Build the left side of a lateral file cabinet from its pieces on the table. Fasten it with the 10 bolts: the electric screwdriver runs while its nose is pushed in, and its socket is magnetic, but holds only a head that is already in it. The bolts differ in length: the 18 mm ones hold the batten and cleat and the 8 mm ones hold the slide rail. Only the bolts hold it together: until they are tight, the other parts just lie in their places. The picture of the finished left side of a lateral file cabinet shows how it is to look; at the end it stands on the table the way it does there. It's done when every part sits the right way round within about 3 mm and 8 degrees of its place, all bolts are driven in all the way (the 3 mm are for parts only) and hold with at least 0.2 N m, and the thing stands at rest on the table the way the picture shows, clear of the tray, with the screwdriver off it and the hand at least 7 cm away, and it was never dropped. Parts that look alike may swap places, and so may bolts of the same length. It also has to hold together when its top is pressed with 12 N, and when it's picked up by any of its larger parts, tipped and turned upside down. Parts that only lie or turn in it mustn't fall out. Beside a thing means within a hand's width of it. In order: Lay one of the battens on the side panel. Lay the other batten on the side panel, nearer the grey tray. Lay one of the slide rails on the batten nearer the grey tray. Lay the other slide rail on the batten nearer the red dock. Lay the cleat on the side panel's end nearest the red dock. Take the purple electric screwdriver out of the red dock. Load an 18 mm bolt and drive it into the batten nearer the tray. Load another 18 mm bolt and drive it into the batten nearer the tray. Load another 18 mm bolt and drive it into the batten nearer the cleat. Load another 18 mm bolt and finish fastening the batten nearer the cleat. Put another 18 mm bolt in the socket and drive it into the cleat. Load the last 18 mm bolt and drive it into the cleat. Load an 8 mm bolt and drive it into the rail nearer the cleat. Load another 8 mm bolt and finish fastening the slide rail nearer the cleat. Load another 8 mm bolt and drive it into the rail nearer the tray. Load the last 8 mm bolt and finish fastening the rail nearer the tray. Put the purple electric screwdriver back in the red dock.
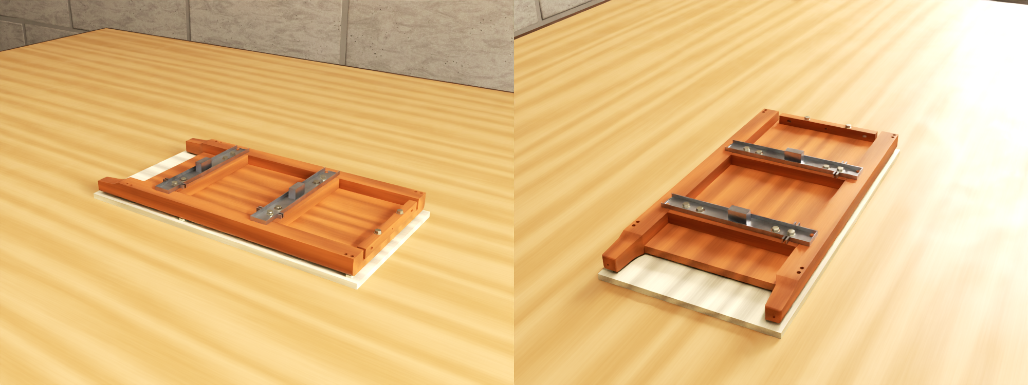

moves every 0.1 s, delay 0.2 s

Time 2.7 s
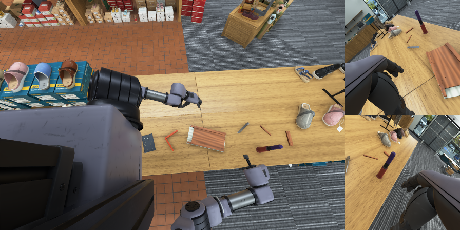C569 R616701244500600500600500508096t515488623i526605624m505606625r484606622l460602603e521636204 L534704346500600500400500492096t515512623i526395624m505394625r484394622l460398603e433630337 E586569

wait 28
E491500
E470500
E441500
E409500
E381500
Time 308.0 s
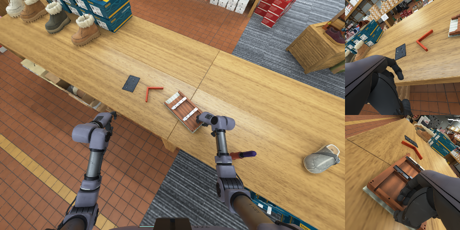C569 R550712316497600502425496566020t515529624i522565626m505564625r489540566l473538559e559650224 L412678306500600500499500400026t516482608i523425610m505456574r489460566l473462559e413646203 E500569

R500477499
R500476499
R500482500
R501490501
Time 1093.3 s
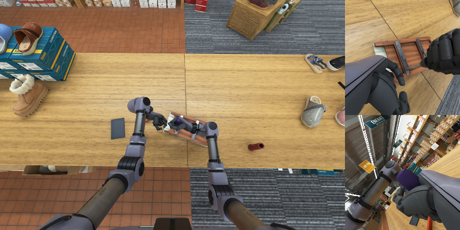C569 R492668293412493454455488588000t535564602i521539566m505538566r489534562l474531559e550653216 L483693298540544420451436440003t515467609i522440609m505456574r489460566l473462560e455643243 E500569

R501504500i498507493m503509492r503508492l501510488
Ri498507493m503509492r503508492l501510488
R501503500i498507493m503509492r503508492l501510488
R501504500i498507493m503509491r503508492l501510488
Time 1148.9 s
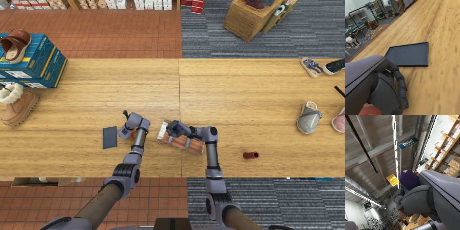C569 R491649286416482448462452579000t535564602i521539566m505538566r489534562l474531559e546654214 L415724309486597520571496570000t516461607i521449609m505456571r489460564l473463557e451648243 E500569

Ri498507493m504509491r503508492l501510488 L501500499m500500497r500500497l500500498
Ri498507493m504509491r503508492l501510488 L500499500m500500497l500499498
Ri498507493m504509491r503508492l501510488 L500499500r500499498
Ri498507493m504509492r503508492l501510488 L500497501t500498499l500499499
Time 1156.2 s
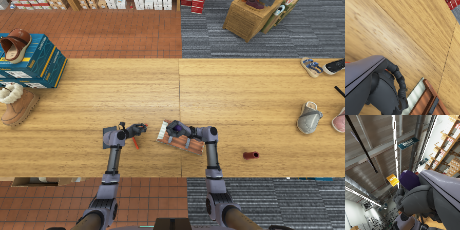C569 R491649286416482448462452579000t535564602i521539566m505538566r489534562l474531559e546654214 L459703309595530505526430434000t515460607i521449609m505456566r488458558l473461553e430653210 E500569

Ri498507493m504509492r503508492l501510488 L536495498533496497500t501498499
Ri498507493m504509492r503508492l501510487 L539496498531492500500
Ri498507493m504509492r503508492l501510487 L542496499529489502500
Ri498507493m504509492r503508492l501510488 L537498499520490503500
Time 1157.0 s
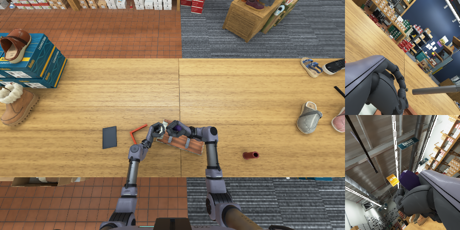C569 R488647281417482448461452579000t535564602i521539566m505538566r489534562l474531559e544651210 L485696304593516533535491407000t516460607i521450609m505456566r488458558l473461553e447651193 E500569

Ri498507493m504509492r503508492l501510488
Ri498507493m504509492r503508492l501510488
Ri498507493m504509492r503508492l501510488
Ri498507493m504509492r503508492l501510488
Ri498507493m504509492r503508492l501510488
Ri498507493m504509492r503508492l501510488
Ri498507493m504509492r503508492l501510488 Li500502499
Ri498507493m504509492r503508492l501510488
Ri498507493m504509491r503508491l501510488
Ri498507493m504509491r503508491l501510487
Ri498507493m504509491r503508491l501510488
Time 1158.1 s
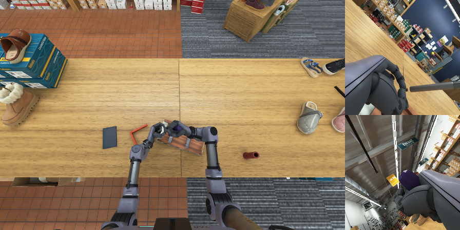C569 R491650286416482448462452579000t535564602i521539566m505538566r489534562l474531559e546654214 L489699309593516532534491406000t516460607i521450609m505456566r488458558l473461553e451653198 E500569

Ri498507493m504509492r503508492l501510488
Ri498507493m504509492r503508492l501510488
Ri498507493m504509492r503508492l501510488
Ri498507493m504509492r503508492l501510488
Ri498507493m504509492r503508492l501510488
Ri498507493m504509492r503508492l501510488
Ri498507493m504509492r503508492l501510488
Ri498507492m504509492r503508492l501510488
Ri498507492m504509492r503508492l501510488
Ri498507493m504509492r503508492l501510488
Ri498507493m504509492r503508492l501510488
Ri498507493m504509492r503508492l501510488
Ri498507493m504509492r503508492l501510488
Ri498507493m504509492r503508492l501510488
Ri498507493m504509492r503508492l501510488
Ri498507493m504509492r503508492l501510488
Ri498507493m504509491r503508492l501510488
Ri498507493m504509491r503508492l501510488
Ri498507493m504509492r503508492l501510488
Ri498507493m504509492r503508492l501510488
Ri498507493m504509492r503508492l501510488
Ri498507493m504509492r503508492l501510488
Ri498507493m504509492r503508492l501510488
Ri498507493m504509492r503508492l501510488
Ri498507493m504509492r503508492l501510488
Ri498507493m504509492r503508492l501510488
Ri498507493m504509492r503508492l501510488
Ri498507493m504509491r503508492l501510488
Ri498507493m504509491r503508492l501510488
Ri498507493m504509492r503508492l501510488
Ri498507493m504509492r503508492l501510488
Ri498507493m504509492r503508492l501510488
Ri498507493m504509492r503508492l501510488
Ri498507493m504509492r503508492l501510488
Ri498507493m504509492r503508492l501510488
Ri498507493m504509492r503508492l501510488
Ri498507493m504509492r503508492l501510488
Ri498507493m504509491r503508492l501510488
Ri498507493m504509491r503508492l501510488
Ri498507493m504509492r503508492l501510488
Ri498507493m504509492r503509492l501510488
Ri498507493m504509492r503509492l501510488
Ri498507493m504509492r503508492l501510488
Ri498507493m504509492r503508492l501510488
Ri498507493m504509492r503508492l501510488
Ri498507493m504509491r503508492l501510488
Ri498507493m504509491r503508492l501510488
Ri498507492m504509491r503508492l501510488
Ri498507493m504509492r503508492l501510488
Ri498507493m504509492r503508492l501510488
Ri498507493m504509492r503508492l501510488
Ri498507493m504509492r503508492l501510488
Ri498507493m504509492r503508492l501510488
Ri498507493m504509492r503508492l501510488
Ri498507493m504509492r503508492l501510488
Ri498507492m504509492r503508492l501510488
Ri498507492m504509491r503508492l501510487
Ri498507493m504509491r503508492l501510487
Ri498507493m504509492r503508492l501510488
Ri498507493m504509492r503508491l501510488 L500500501
Ri498507493m504509492r503508491l501510488 L501501502
Ri498507493m504509492r503508491l501510488 L503501503501500501500
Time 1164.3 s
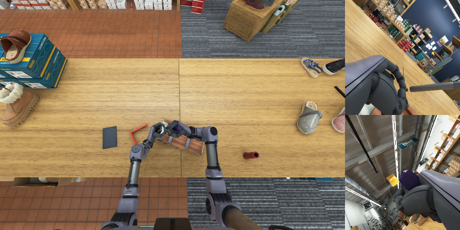C569 R491650286416482448462452579000t535564602i521539566m505538566r489534562l474531559e546654214 L489699309593516532534491406000t516460607i521450609m505456566r488458558l473461553e451653198 E500569

Ri498507493m504509492r503508492l501510488
Ri498507493m504509492r503508492l501510488 L501498501
Ri498507493m504509492r503508492l501510488 L501497500
Ri498507493m504509492r503508492l501510488 L501497499
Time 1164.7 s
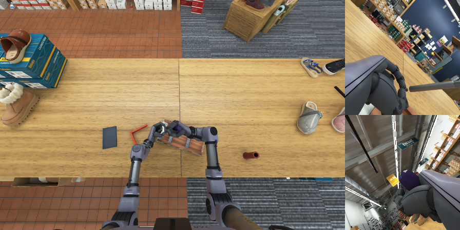C569 R491649286416482448462452579000t535564602i521539566m505538566r489534562l474531559e546654214 L490699309593516532534492406000t516460607i521450609m505456566r488458558l473461553e451653199 E500569

Ri498507493m504509492r503508492l501510488 L501498499
Ri498507493m504509492r503508492l501510488 L501498500
Ri498507493m504509492r503508492l501510488
Ri498507493m504509491r503508492l501510488 L500499500
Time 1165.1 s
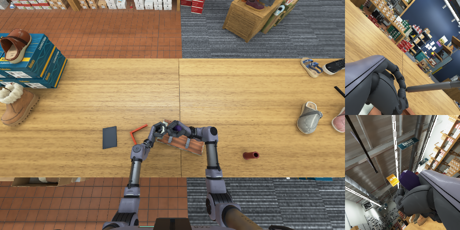C569 R491650286416482448462452579000t535564602i521539566m505538566r489534562l474531559e546654214 L490698309593516532534492406000t516460607i521450609m505456566r488458558l473461553e452653198 E500569

Ri498507493m504509491r503508492l501510488
Ri498507493m504509491r503508492l501510488
Ri498507493m504509492r503508492l501510488
Ri498507493m504509492r503508492l501510488
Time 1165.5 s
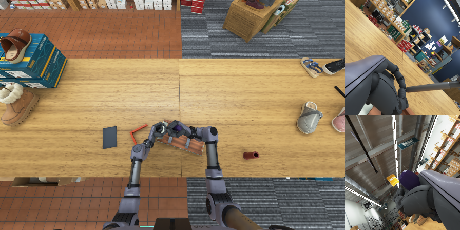C569 R491649286416482448462452579000t535564602i521539566m505538566r489534562l474531559e546654214 L490698309593516532534492406000t516460607i521450609m505456566r488458558l473461553e453653198 E500569

Ri498507493m504509492r503508492l501510488
Ri498507493m504509492r503508492l501510488
Ri498507493m504509492r503508492l501510488 L500500500500501500500
Ri498507493m504509492r503508492l501510488 L500499501498505501500
Ri498507493m504509492r503508492l501510488 L500499501496510503500
Ri498507493m504509492r503508492l501510488 L500498502496513504500
Ri498507493m504509492r503508492l501510488 L500499502496514504500
Ri498507493m504509492r503508492l501510488 L500499501496514504500
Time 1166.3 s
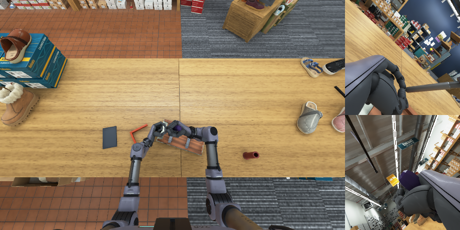C569 R488647281417482448461452579000t535564602i521539566m505538566r489534562l474531559e544651209 L488695304595519525527490404000t516460607i521450609m505456566r488458558l473461553e449651194 E500569

Ri498507493m504509492r503508492l501510488 L500499501495514504500
Ri498507493m504509491r503508492l501510488 L500499501495513504500
Ri498507493m504509491r503508492l501510488 L500499502496513505500
Ri498507493m504509491r503508492l501510488 L500500502496514505500t501498499
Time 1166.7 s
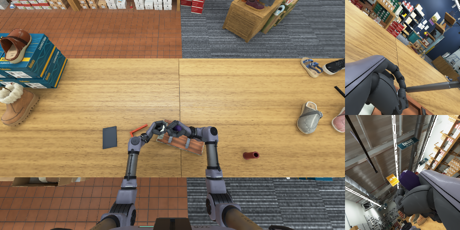C569 R491649286416482449462452579000t535564602i521539566m505538566r489534562l474531559e546654214 L491698308597525503507485401000t516460607i521449609m505456566r488458558l473461553e448654206 E500569

Ri498507493m504509492r503508492l501510488 L500500502496514504500i500503499
Ri498507493m504509492r503508492l501510488 L500499501496514504500
Ri498507493m504509492r503508492l501510488 L500499501495514504500
Ri498507493m504509492r503508492l501510488 L501499501495513504500t501497499
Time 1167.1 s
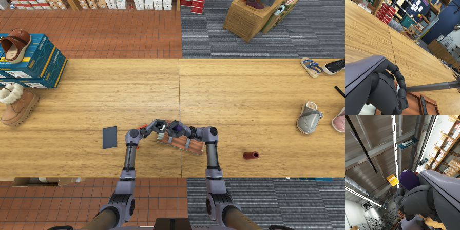C569 R491650286416482448462452579000t535564602i521539566m505538566r489534562l474531559e546654214 L491698308593531482489478403000t515460607i521449609m505456566r488458558l473461553e446654215 E500569

Ri498507493m504509492r503508492l501510488 L501499502496513504500
Ri498507493m504509492r503508492l501510488 L501499501496514504500
Ri498507493m504509492r503508492l501510488 L501499501496514504500
Ri498507493m504509492r503508492l501510488 L501499502496514504500
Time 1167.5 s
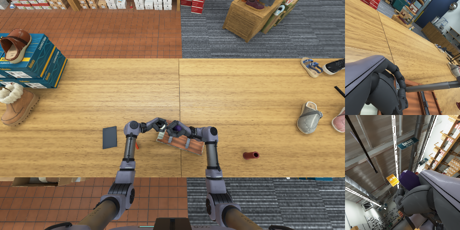C569 R491649286416482449462452579000t535564602i521539566m505538566r489534562l474531559e546654214 L490698308586534462471471409000t515460607i521450609m505456566r488458558l473461553e446653225 E500569

Ri497507493m504509492r503508492l501510488 L501500502496514505500
Ri497507492m504509491r503508492l501510488 L501500502496514505500
Ri497507492m504509491r503508492l501510488 L501500501495513504500
Ri497507493m504509492r503508492l501510488 L501500501495513504500
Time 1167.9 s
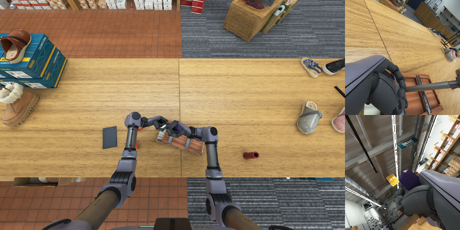C569 R491649286416482449462452579000t535564602i521539566m505538566r489534562l474531559e546654214 L490698308574536443455463418000t515460608i521450609m505456566r488458558l473461553e447650237 E500569

Ri498507493m504509492r503508492l501510488 L502499501496514504500
Ri498507493m504509492r503508492l501510488 L502499502496514504500
Ri498507493m504509492r503508492l501510488 L502500502496513504500
Ri498507493m504509492r503508492l501510488 L500501501498508503500
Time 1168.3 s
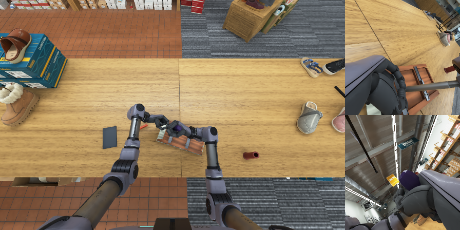C569 R491649286416482448462452579000t535564602i521539566m505538566r489534562l474531559e546654214 L490698307559536427443455431000t515460608i521450609m505456566r488458558l473461553e450645249 E500569

Ri498507493m504509492r503508492l501510488
Ri498507493m504509492r503508492l501510488 L499503500500501501500
Ri498507493m504509492r503508492l501510488 L499504501
Ri498507493m504509491r503508492l501510488
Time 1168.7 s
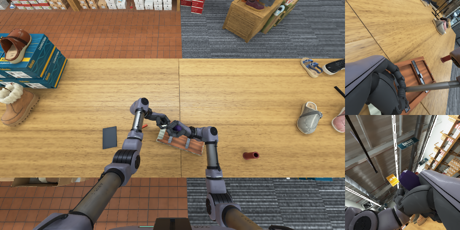C569 R491650286416482448462452579000t535564602i521539566m505538566r489534562l474531559e546654214 L490698307548535419437450441000t515460608i521450609m505456566r488458558l473461553e452640257 E500569

Ri498507493m504509491r503508492l501510488 L499501500
Ri498507493m504509491r503508492l501510488
Ri498507493m504509492r503508492l501510488
Ri498507493m504509492r503508492l501510488
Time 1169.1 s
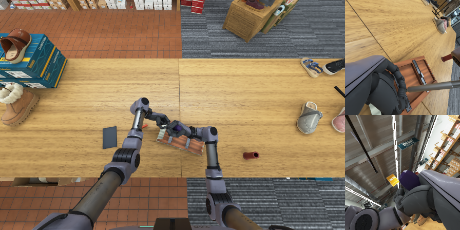C569 R491649286416482448462452579000t535564602i521539566m505538566r489534562l474531559e546654214 L490699308547535419436450441000t515460608i521450609m505456566r488458558l473461553e452640258 E500569

Ri498507493m504509492r503508492l501510488
Ri498507493m504509492r503508492l501510488
Ri498507493m504509492r503508492l501510488
Ri498507493m504509492r503508492l501510488
Ri497507493m504509492r503509492l501510488
Ri497507493m504509492r503509492l501510488
Ri497507493m504509492r503508492l501510488 L500500501501498499500t502498499
Ri497507493m504509492r503508492l501510488 L499500500503492497500
Ri497507493m504509491r503508492l501510488 L498500499504486496500
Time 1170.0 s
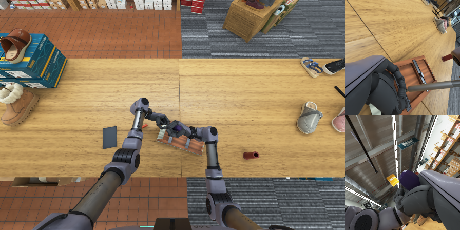C569 R491649286416482448462452579000t535564602i521539566m505538566r489534562l474531559e546654214 L490699308548535419437450441000t515460608i521450609m505456566r488458558l473461553e452640258 E500569

Ri497507493m504509491r503508492l501510488 L497500497504484496500
Ri497507493m504509491r503508492l501510488 L497500498505483495500
Ri497507493m504509492r503508492l501510488 L498500499505483495500
Ri497507493m504509492r503508492l501510488 L499500499505484495500
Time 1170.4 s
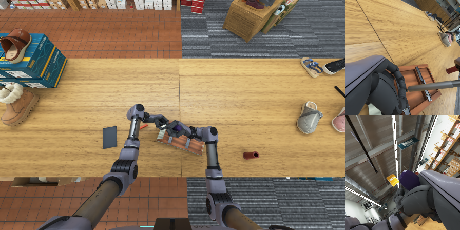C569 R488647281417482448461452579000t535564602i521539566m505538566r489534562l474531559e544651210 L487696303565537433448457426000t516460608i521450609m505456566r488458558l473461553e446643242 E500569

Ri497507493m504509492r503508492l501510488 L499500498505484495500
Ri497507493m504509492r503508492l501510488 L498501498505484495500
Ri497507493m504509492r503508492l501510488 L499501498505484494500
Ri497507493m504509492r503508492l501510488 L500500498505484494500
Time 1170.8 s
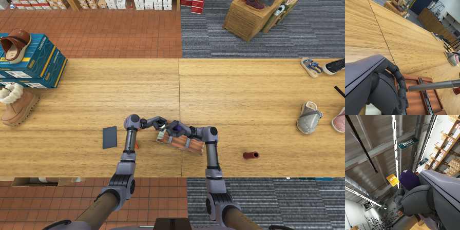C569 R491649286416482448462452579000t535564602i521539566m505538566r489534562l474531559e546654214 L489699308581536453464467413000t516460608i521450609m505456566r488458558l473461553e446652233 E500569

Ri497507493m504509491r503508492l501510488 L499500497505483495500
Ri497507493m504509491r503508492l501510488 L499501497505483495500
Ri497507492m504509491r503508492l501510488 L500501497505483495500
Ri497507493m504509492r503508492l501510488 L500501498506484495500
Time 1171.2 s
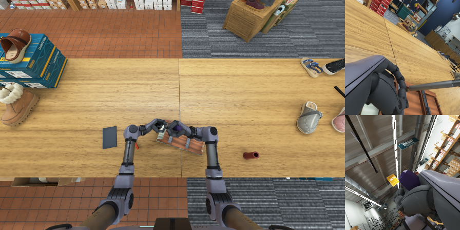C569 R491649286416482448462452579000t535564602i521539566m505538566r489534562l474531559e546654214 L489699308592532478485476404000t516460608i521450609m505456566r488458558l473461553e445654219 E500569

Ri497507493m504509492r503508491l501510488 L500501498506484495500
Ri497507493m504509492r503508491l501510488 L500501498505484495500
Ri497507493m504509492r503508492l501510488 L500500499505483495500
Ri497507493m504509492r503508492l501510488 L501500499505484495500
